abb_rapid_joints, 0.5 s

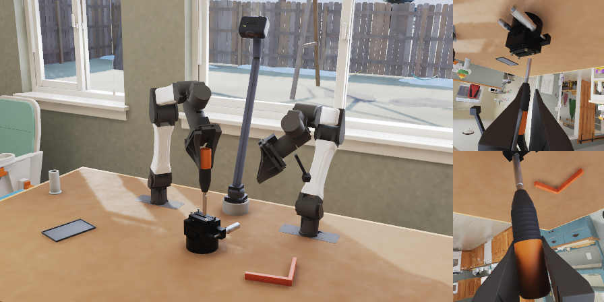R joints 51 11 64 60 90 0, 331 39 280, 44 55 -71, -78 62 0, 36. L joints 6 -35 112 67 48 -43, 248 187 235, 36 -71 -60, 89 45 0, 17. Camera 1555 667 728, -87 -40 -28, -42 91 2
T_ROB_R: MoveAbsJ [51.3,11.1,64.2,59.8,89.9,-0.2], vmax, fine, tool0;
T_ROB_R: g_MoveTo 35.9;
T_ROB_L: MoveAbsJ [6.4,-34.7,112.3,66.6,48.0,-43.1], vmax, fine, tool0;
T_ROB_L: g_MoveTo 16.7;

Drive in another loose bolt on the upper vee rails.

T_ROB_R: MoveAbsJ [48.7,2.5,71.8,60.4,90.0,-0.2], vmax, fine, tool0;
T_ROB_R: g_MoveTo 25.9;
